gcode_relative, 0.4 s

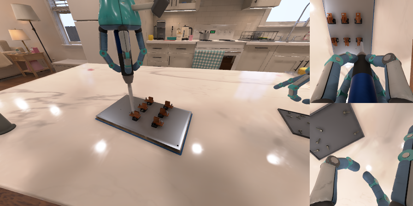R 458 -403 92, -5 20 -98, 12 97 19, 13, tips 0 -13 111, 95 0 110, 0 13 111, -96 0 108. L 422 98 193, 0 -1 -100, -91 -41 0, 24, tips 0 19 122, 18 0 122, 0 -18 121, -19 0 122. Base. Camera 166 8 262, 83 7 -56, 8 -100 0

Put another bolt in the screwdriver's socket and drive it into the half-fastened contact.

T1 G91 G1 X23.4 Y-59.1 Z-16.4 A-9.5 B-0.9 C-22.4 S12.3
T2 G91 G1 X-0.1 Y0.5 Z-6.4 A0.0 B0.0 C0.0 S9.1
T2 M100 (index) 0.0 0.0 -1.0
T2 M100 (ring) 0.0 0.0 -1.0
